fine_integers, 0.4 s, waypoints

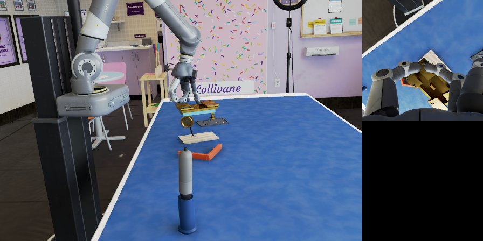R 381 160 166, -20 -19 -96, 31 92 -25, 8, tips 0 -17 158, 30 124 157, 0 14 160, -30 123 159. Base. Camera 780 -1210 504, -26 92 -28, 96 26 -6
38147,16011,16637,-4955,-29162,3364,760,0,-1651,15792,3034,12447,15726,0,1439,16016,-3034,12279,15878,0,0,0

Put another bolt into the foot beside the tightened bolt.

37764,16834,17940,-4397,-29356,3241,816,0,-1675,15805,3034,12494,15703,0,1471,16033,-3034,12510,15716,1,4,0
